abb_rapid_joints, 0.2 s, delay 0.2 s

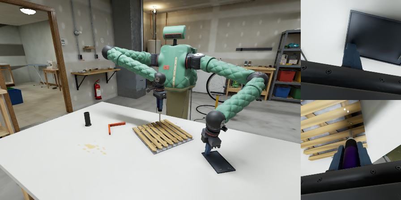R joints 100 17 -111 110 -86 69 -55, 628 114 164, -1 2 -100, -56 -83 -1, 30. L joints 72 59 -89 86 -92 77 154, 795 486 22, -9 -8 -99, 79 60 -12, 0. Torso joints 676. Base. Camera 1536 539 539, -83 -46 -31, -48 88 0
T_ROB_R: MoveAbsJ [100.5,16.5,-110.9,110.2,-86.3,68.8,-54.7], vmax, fine, tool0;
T_ROB_R: g_MoveTo 29.7;
T_ROB_L: MoveAbsJ [71.8,59.5,-88.6,86.1,-92.0,77.4,153.7], vmax, fine, tool0;
T_ROB_L: g_MoveTo 0.0;
Set_torso [675.8];
Set_base [0.0,0.0,0.0];

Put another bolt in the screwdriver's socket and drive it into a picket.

T_ROB_R: MoveAbsJ [100.5,16.5,-110.9,110.2,-86.2,69.0,-54.7], vmax, fine, tool0;
T_ROB_R: g_MoveTo 19.4;
